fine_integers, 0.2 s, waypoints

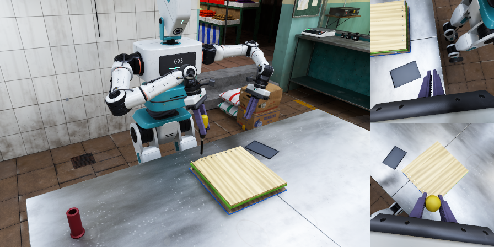R 456 -40 972, 28 19 -94, 58 -81 1, 37. L 330 334 889, 1 -34 -94, -100 0 -1, 6. Base. Camera 1297 -650 1555, -75 46 -47, 51 86 2
45649,-4017,97207,-28594,-9169,-4965,3706,33023,33356,88854,20394,-20332,3605,577,0,0,0

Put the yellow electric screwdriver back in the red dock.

45649,-4017,98207,-28488,-9161,-5112,2621,33022,33353,88851,20406,-20221,3589,788,1,0,-2
